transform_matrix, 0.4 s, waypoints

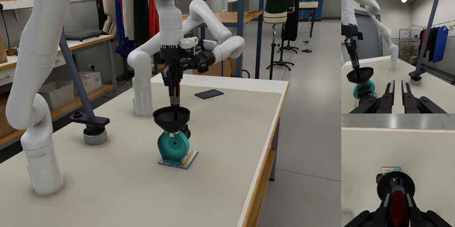R 425 -58 299, 0 0 -100, 3 -100 0, 30. L 334 241 290, -50 -86 -12, -86 51 0, 14. Camera 821 -890 605, -41 82 -39, 90 42 -6
right matrix: 1.000 0.027 0.000 0.425 0.027 -1.000 -0.001 -0.058 0.000 0.001 -1.000 0.299; gripper: 0.030
left matrix: -0.064 -0.862 -0.504 0.334 -0.103 0.508 -0.855 0.241 0.993 -0.003 -0.121 0.290; gripper: 0.014

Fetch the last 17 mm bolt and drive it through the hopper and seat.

right matrix: 1.000 0.026 -0.003 0.425 0.026 -1.000 0.007 -0.059 -0.003 -0.007 -1.000 0.293; gripper: 0.000
left matrix: -0.063 -0.862 -0.502 0.334 -0.100 0.506 -0.857 0.241 0.993 -0.003 -0.118 0.290
